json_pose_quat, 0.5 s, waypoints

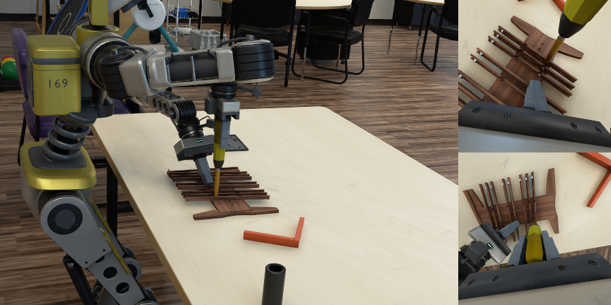R 330 -133 935, 0 -1 -100, 0 -100 1, 31. L 327 -62 797, 17 -62 -77, -97 -26 0, 0. Base. Camera -263 -1587 1481, 37 86 -34, 93 -37 7
{"right": {"position": [0.330, -0.133, 0.935], "rotation": [0.004, 1.000, 0.001, 0.001], "gripper": 0.031}, "left": {"position": [0.327, -0.062, 0.797], "rotation": [0.208, 0.746, -0.571, 0.272], "gripper": 0.000}, "base": [0.000, 0.000, 0.000]}

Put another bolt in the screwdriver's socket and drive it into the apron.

{"right": {"position": [0.329, -0.134, 0.956], "rotation": [0.003, 1.000, 0.001, 0.002], "gripper": 0.021}, "left": {"position": [0.327, -0.062, 0.795], "rotation": [0.208, 0.747, -0.571, 0.270]}}
